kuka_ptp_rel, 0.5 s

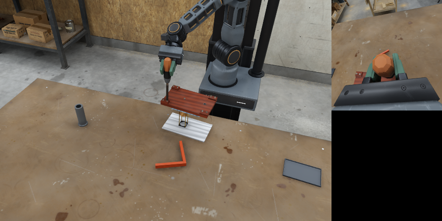R joints 43 -8 129 81 40 -105, 443 -194 345, 87 5 -48, 6 -100 0, 29. Torso joints 460. Base. Camera 1387 123 979, -72 -24 -65, -32 95 0

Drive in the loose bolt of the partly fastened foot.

PTP_REL {A1 0.02, A2 0.72, A3 0.55, A4 1.43, A5 -0.17, A6 -1.90}
GRIP(0.0)
